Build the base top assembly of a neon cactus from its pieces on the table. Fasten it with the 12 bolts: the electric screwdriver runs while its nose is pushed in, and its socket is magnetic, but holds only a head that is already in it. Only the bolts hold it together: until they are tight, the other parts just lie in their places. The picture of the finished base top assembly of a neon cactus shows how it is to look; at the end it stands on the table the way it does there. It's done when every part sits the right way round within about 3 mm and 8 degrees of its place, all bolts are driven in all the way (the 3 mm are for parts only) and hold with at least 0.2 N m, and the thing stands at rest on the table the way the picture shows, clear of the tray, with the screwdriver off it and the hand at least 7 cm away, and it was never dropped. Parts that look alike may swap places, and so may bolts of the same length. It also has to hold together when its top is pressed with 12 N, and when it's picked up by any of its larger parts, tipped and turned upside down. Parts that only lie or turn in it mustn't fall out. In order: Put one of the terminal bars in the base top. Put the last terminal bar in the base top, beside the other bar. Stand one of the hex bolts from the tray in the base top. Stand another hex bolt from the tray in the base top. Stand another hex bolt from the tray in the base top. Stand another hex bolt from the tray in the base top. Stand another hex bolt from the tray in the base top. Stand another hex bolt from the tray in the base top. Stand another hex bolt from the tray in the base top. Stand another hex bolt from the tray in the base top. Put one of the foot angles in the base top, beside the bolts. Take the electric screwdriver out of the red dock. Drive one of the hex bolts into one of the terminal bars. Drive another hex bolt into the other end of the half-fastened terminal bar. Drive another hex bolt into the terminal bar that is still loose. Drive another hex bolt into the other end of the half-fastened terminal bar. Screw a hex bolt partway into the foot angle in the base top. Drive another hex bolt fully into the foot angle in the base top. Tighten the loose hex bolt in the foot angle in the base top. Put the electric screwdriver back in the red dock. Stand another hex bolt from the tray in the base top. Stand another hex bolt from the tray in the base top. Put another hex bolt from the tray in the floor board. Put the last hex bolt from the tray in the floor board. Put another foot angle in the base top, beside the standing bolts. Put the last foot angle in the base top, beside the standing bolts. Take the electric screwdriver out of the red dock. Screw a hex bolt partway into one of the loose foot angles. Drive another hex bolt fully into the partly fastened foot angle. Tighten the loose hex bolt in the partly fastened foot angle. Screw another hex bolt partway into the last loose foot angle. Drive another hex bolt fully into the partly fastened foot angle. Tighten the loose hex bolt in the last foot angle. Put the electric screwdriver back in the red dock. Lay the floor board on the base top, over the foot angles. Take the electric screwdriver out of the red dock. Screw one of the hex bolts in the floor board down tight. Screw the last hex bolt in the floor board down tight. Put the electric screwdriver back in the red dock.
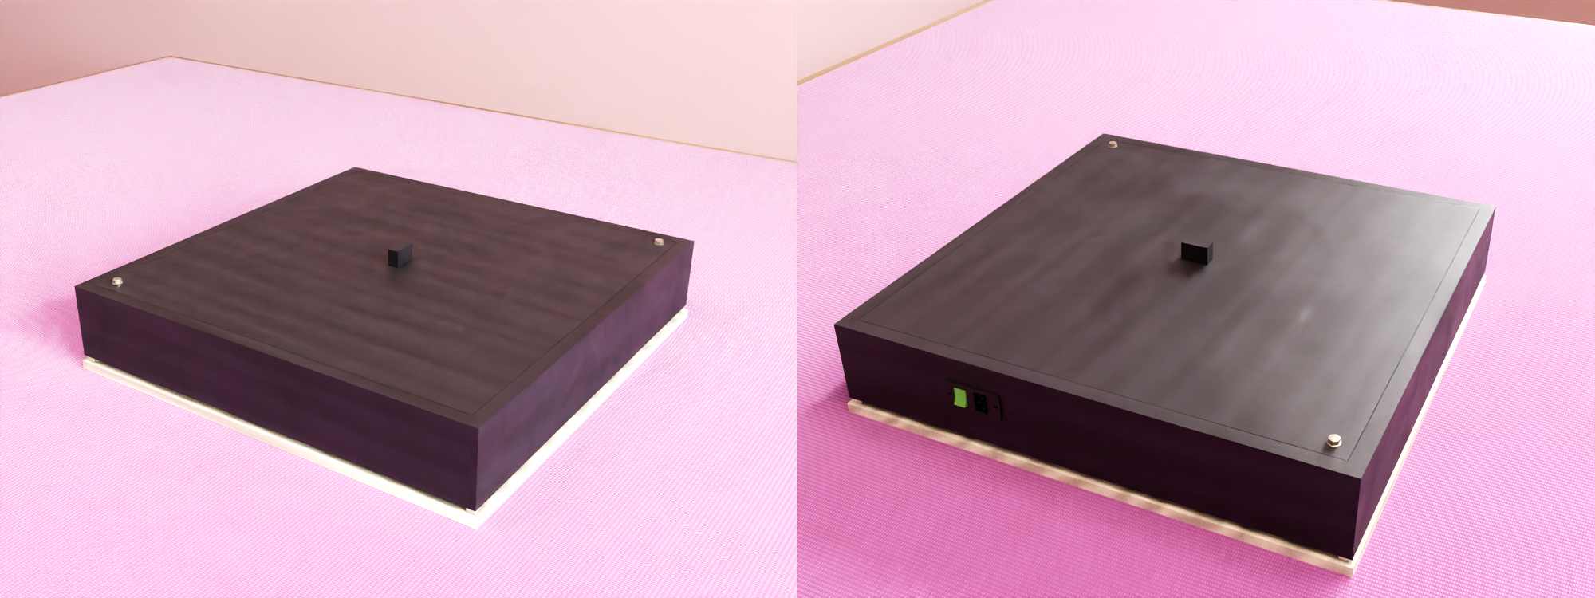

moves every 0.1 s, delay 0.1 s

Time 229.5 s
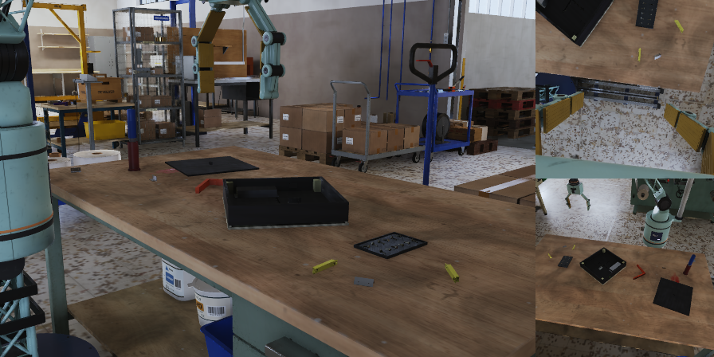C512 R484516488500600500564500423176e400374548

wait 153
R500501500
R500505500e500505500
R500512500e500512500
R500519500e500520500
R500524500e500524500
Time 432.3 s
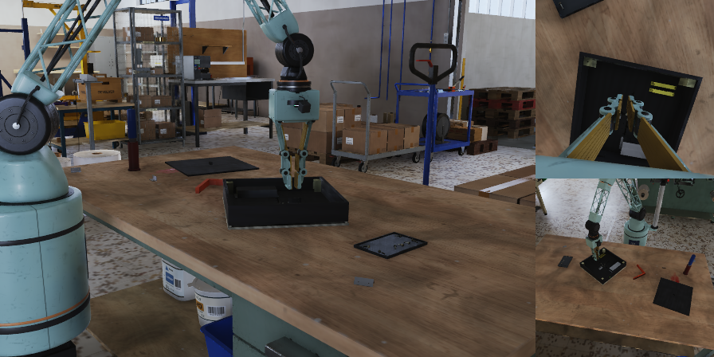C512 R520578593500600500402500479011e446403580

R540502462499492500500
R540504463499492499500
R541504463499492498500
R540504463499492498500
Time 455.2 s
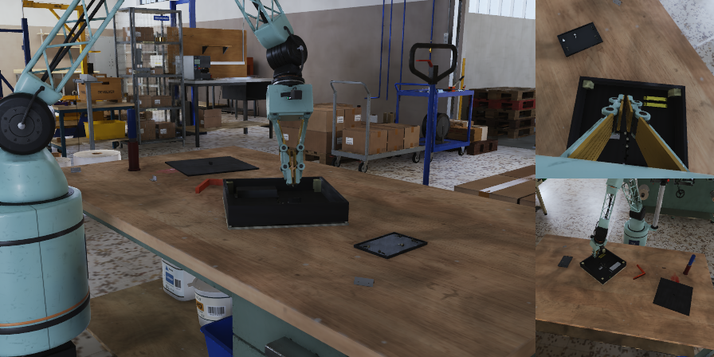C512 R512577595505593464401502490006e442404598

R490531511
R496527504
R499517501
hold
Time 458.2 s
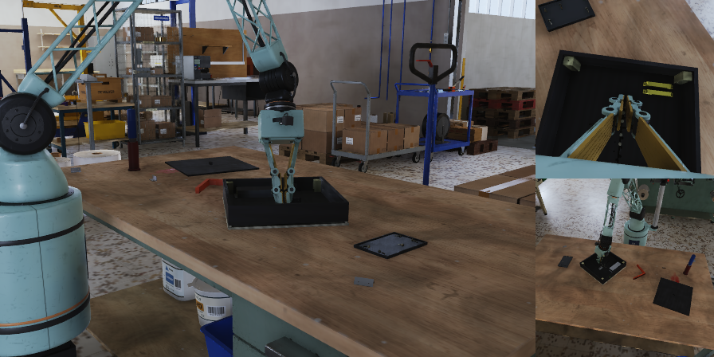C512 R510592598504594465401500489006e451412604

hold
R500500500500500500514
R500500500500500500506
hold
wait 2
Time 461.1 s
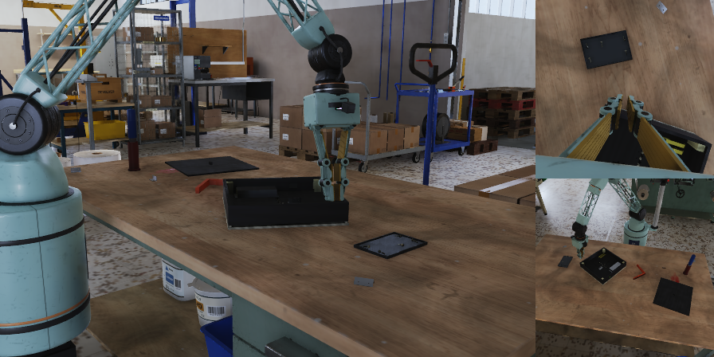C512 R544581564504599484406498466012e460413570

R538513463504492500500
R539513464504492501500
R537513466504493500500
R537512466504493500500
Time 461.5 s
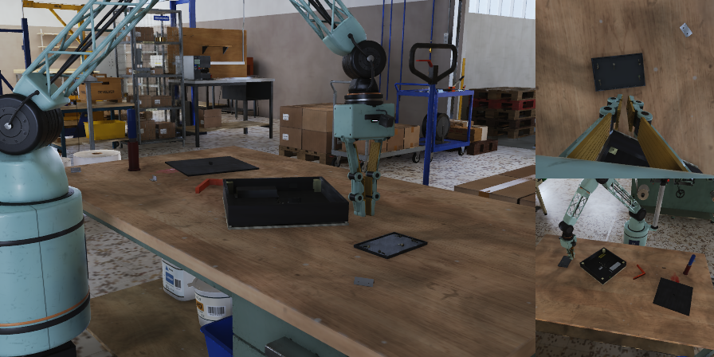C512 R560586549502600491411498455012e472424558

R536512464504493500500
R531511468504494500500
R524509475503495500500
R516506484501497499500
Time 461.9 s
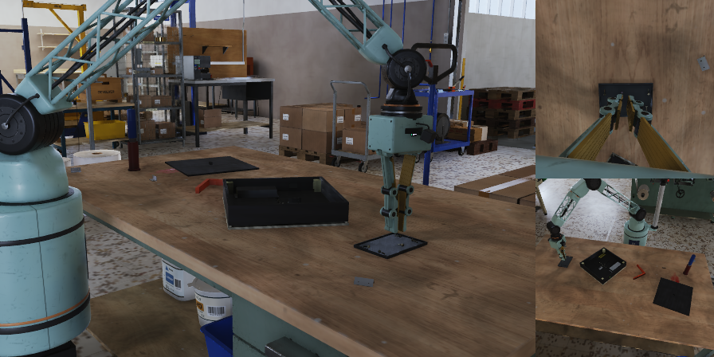C512 R574590535499600499415499447012e482436547

R510505490500498499500
R506502495
R504502497500499499500
R502502498
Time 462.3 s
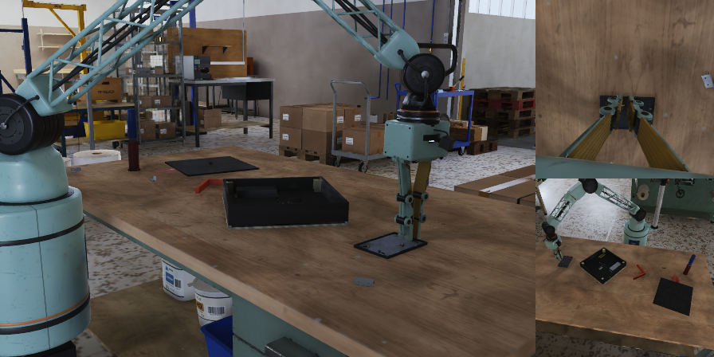C512 R579592531499600500417499444012e484439545

hold
R500500500
hold
hold
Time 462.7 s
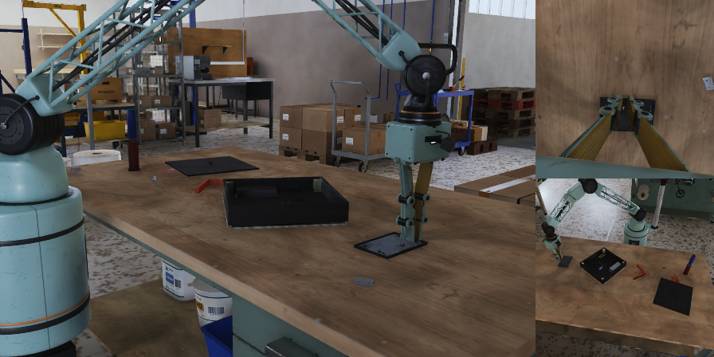C512 R579592531500600500417500444012e484439544

hold
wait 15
R499501501
R494504508
R490508515500501500500
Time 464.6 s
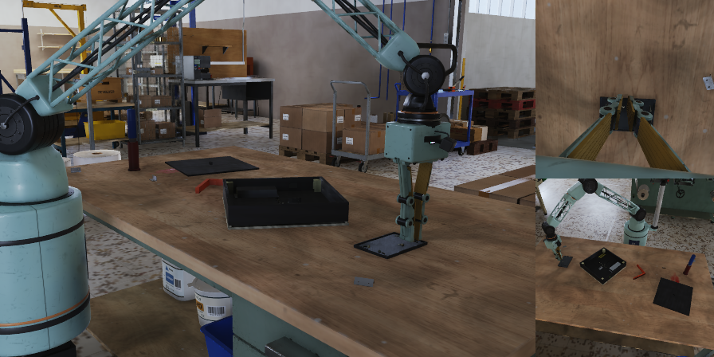C512 R578593532500600500417500444012e483439545

R491511515
R494512510
R498510504
R499507501
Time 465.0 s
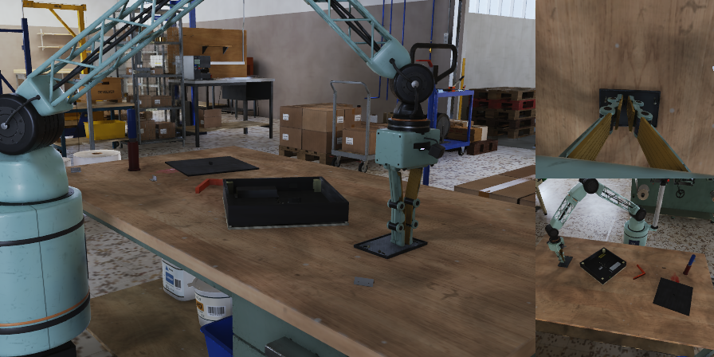C512 R575597537500600499417500445012e484439548

hold
hold
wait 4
R500501500500500500494
R500501500500500500494
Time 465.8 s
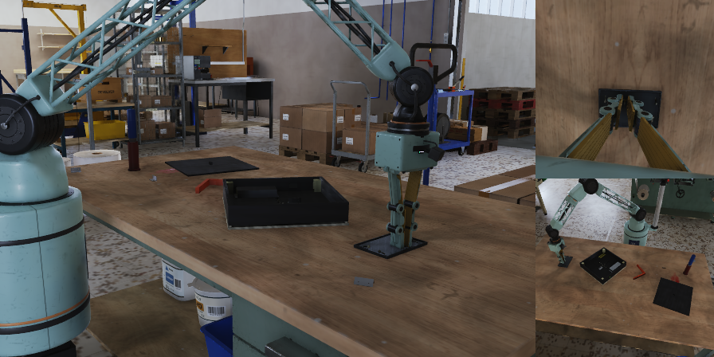C512 R575598537500600500417500445012e484439548

R500501500500500500494
R500501499500500500492
hold
R500501500
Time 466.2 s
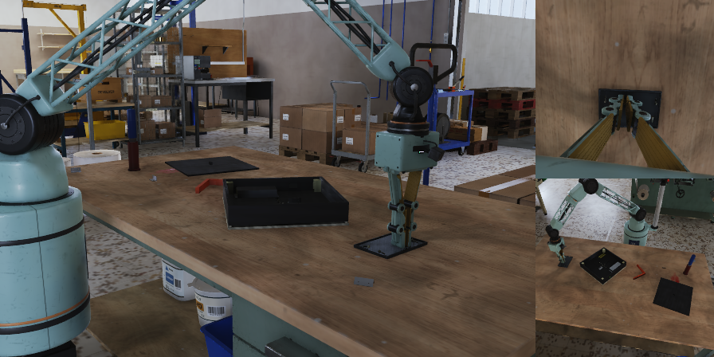C512 R575598537500600500417500444006e484439547

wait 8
R500499500
R500491500
R500480500
R500464501
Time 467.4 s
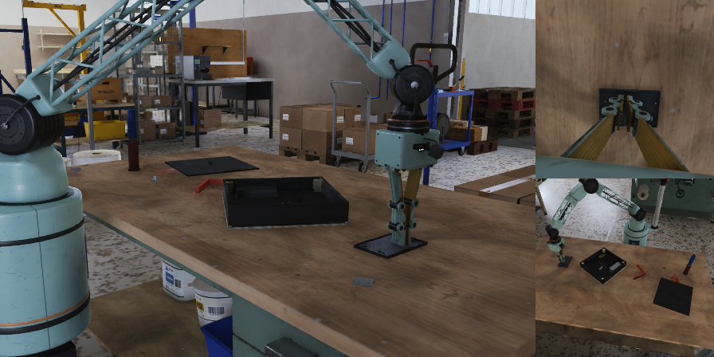C512 R575594537501600500417500444006e482437548

R496456505
R487458516500502501500
R479470527500504501500
R472486536500505501500
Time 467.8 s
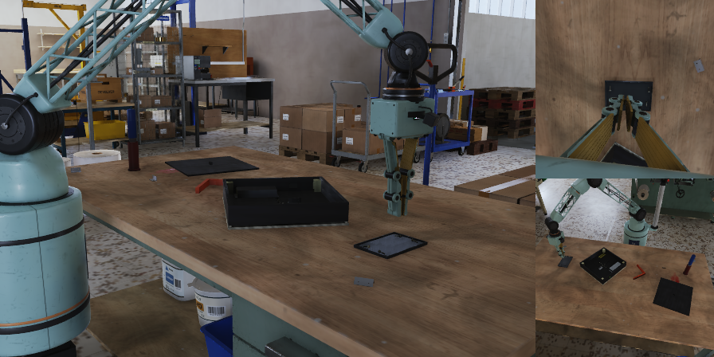C512 R570577543502600500415501447006e473425552

R467498541500506502500
R466505543500506502500
R465504543501506502500
R466504544501506502500
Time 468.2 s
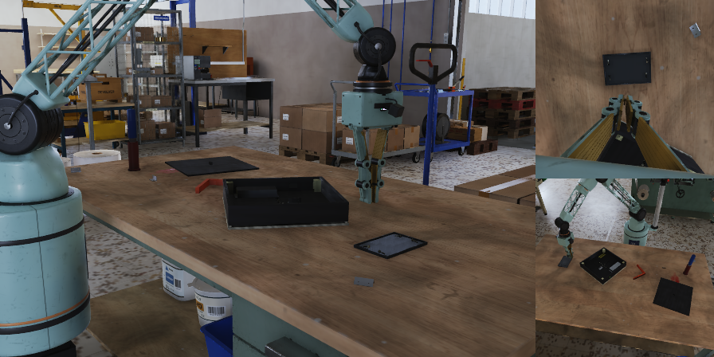C512 R556578561501600498411500455006e465417562

R467504544501506501500
R467505544501506501500
R467504542502506502500
R468504542502506502500
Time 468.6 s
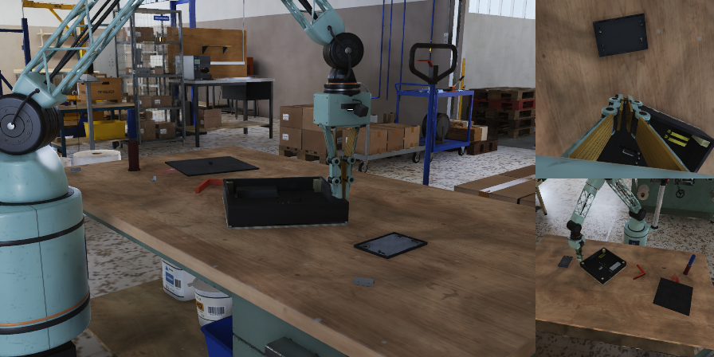C512 R541580580501600498407501464006e458411573

R468504542502506502500
R467504543501505501500
R467504543501505501500
R466503543501506501500
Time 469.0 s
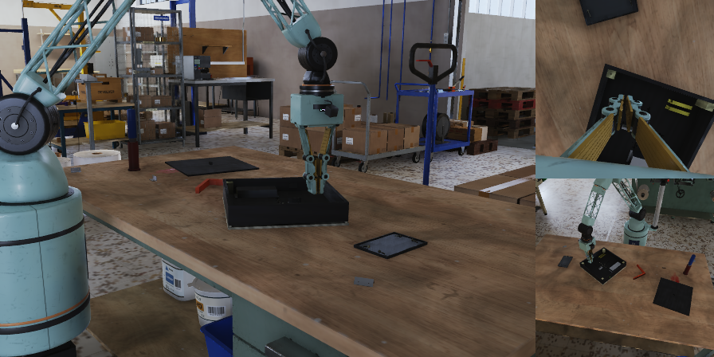C512 R527582598501600498404501472006e451407583

R466503543502506502500
R467504543502506502500
R469506542502506502500
R472509537501505501500
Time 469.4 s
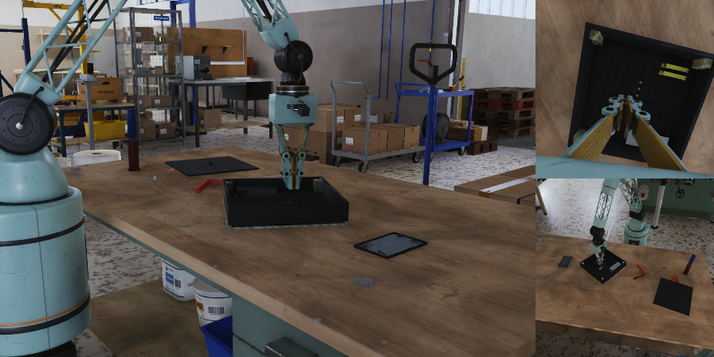C512 R513583616501600498402500481006e445405594

R478512529501504501500
R486513518
R493513509502501501500
R498508503
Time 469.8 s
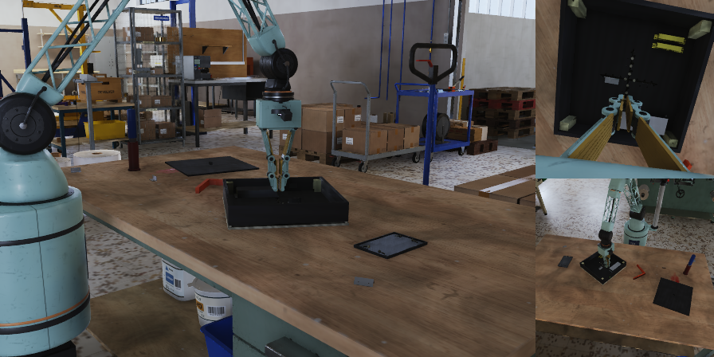C512 R506589625500600498401500485006e445406601

hold
hold
hold
hold
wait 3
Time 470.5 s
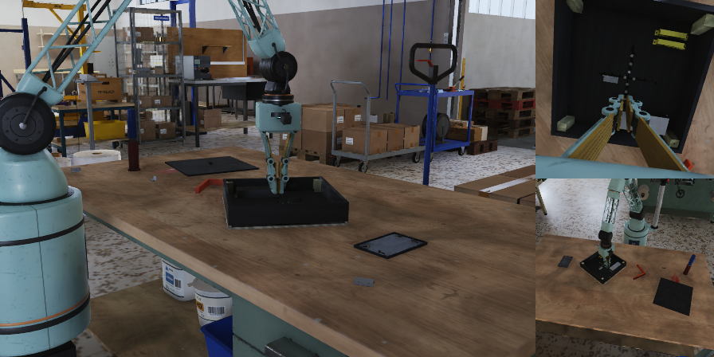C512 R506589625500600499401500485006e445407600

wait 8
R500502500
R501508500
R501511499
R500510500
R500505500
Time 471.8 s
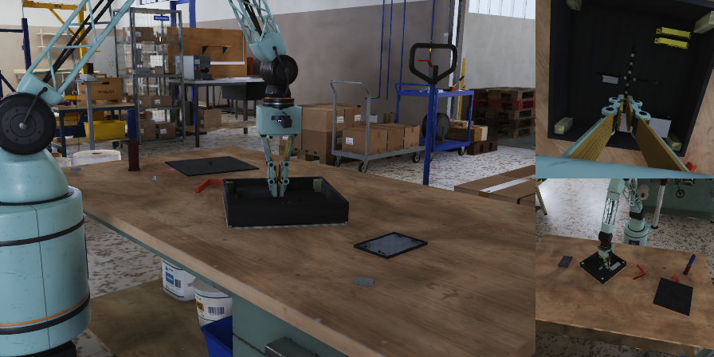C512 R506593625500600499401500485006e448409601

R500503500
hold
hold
hold
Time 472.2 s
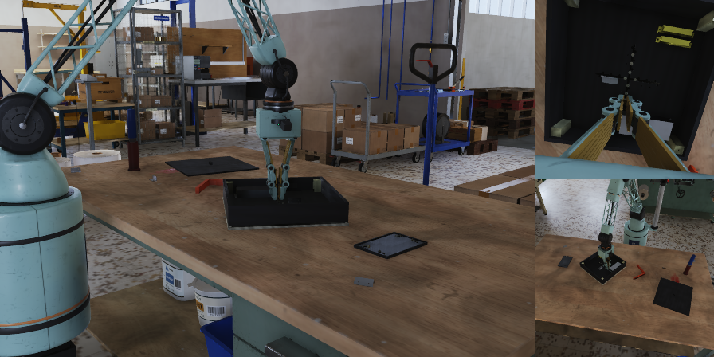C512 R506594625500600499401500485006e448409602

hold
hold
R500500500500500500514
R500500500500500500506
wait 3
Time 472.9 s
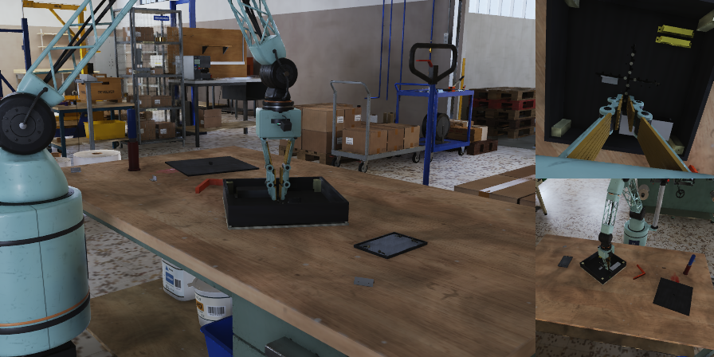C512 R506594625500600499401500485012e448409602

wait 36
R500498500
R500491500
R500481500
R501470496
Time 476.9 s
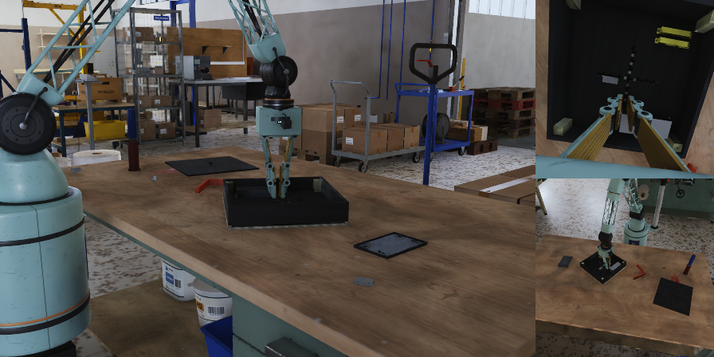C512 R506590625500600499401500485012e446407600

R504465489500500500534
R509473472
R513485456
R515495449
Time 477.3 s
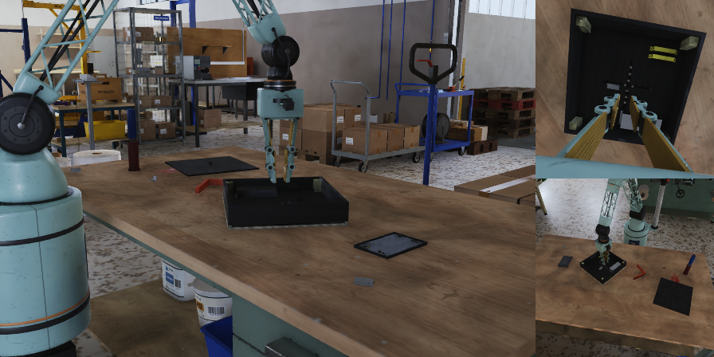C512 R509578614501600500401501485041e440401591

R514498448
R515500446
R515500445
R514501446
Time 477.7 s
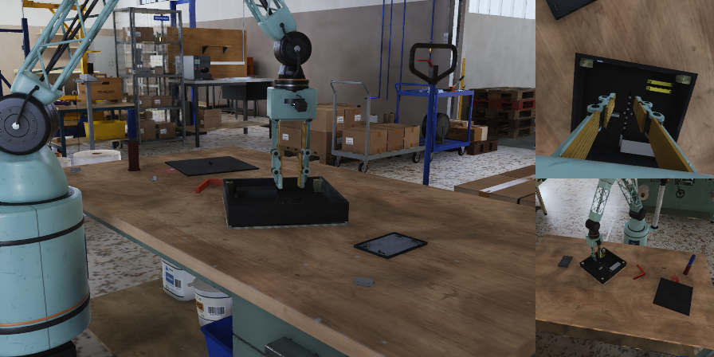C512 R516577591500600501401500485046e443401578

R513502447
R514503447
R515503447
R515503446
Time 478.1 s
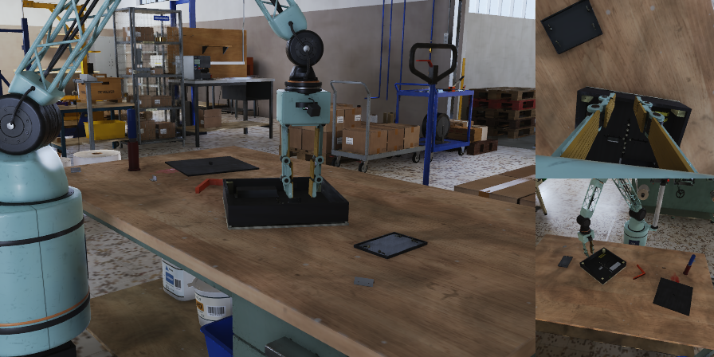C512 R522578569500600502401500485046e447403565

R514503446
R514503446
R514502447
R516502447
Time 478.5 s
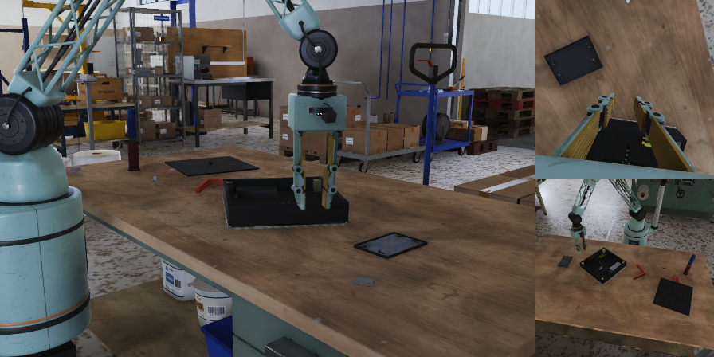C512 R528579545500600501401500485046e451406552

R517503447
R517504446
R515503446
R514503447
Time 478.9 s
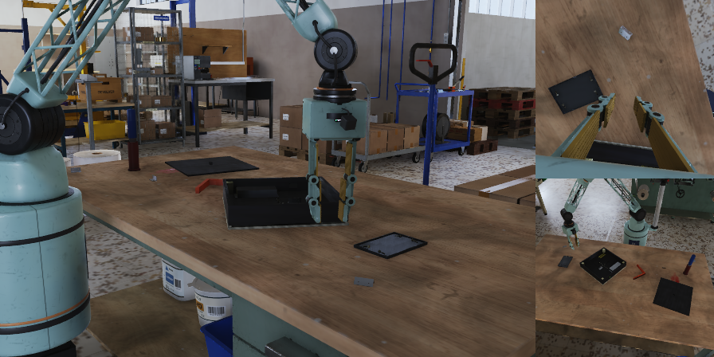C512 R534580523500600501401500485046e455410540

R514504448
R514503447
R513503445
R513504445
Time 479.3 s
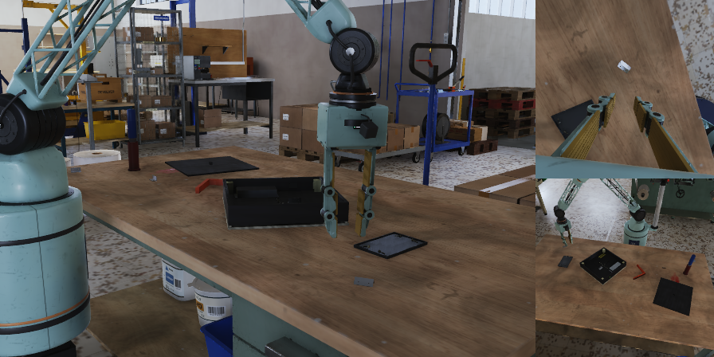C512 R540581500499600501401500485046e458416527

R513504447
R512507452
R511510460
R508514475
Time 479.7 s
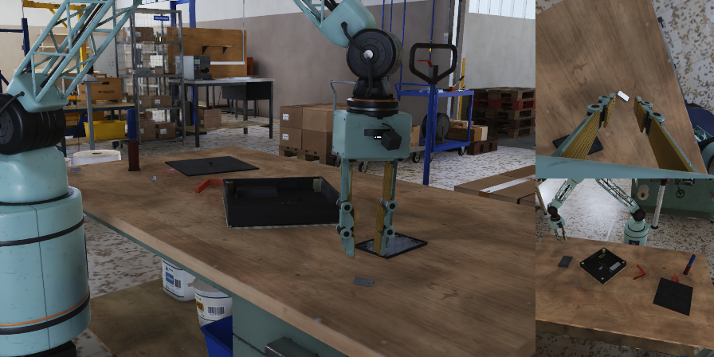C512 R545583479499600502401500485046e462424515

R505514488
R503509496
R501503499
hold
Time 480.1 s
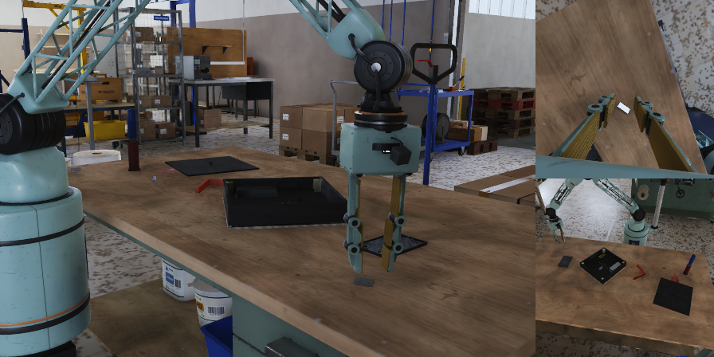C512 R546587476500600500401500485046e464427513

hold
hold
hold
hold
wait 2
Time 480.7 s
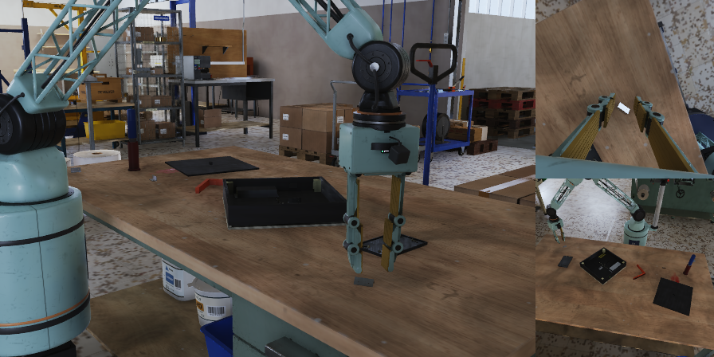C512 R546587476500600500401500485046e464427514

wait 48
R500500500500498500500
R501500500499496500500
R501500501499493500500
R500500502499491500500
R500500501498487500500
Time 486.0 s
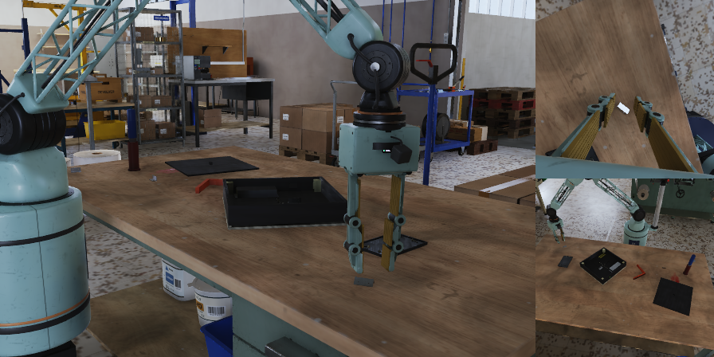C512 R547587477500600499403500477046e464426514

R500499501498484499500
R500499502498482499500
R499499502498481499500
R500500502498481499500
